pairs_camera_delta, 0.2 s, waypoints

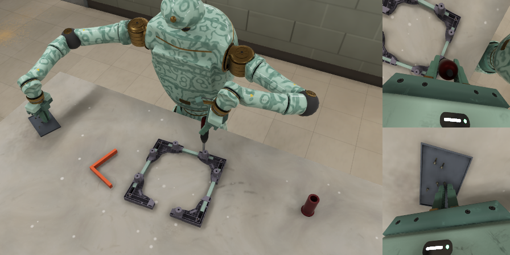R -664 -41 1534, 0 67 75, 40 -68 61, 8. L 47 2 1285, -43 54 72, 19 -73 66, 32. Base. Camera 1134, 0 -67 -74

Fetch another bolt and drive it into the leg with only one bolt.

R: position x=+0 y=+4 z=+3 rotation rx=+0.0 ry=-0.1 rz=+0.0 grip=+1 | L: position x=+0 y=+2 z=+1 rotation rx=+0.1 ry=+0.1 rz=-0.1 grip=-10
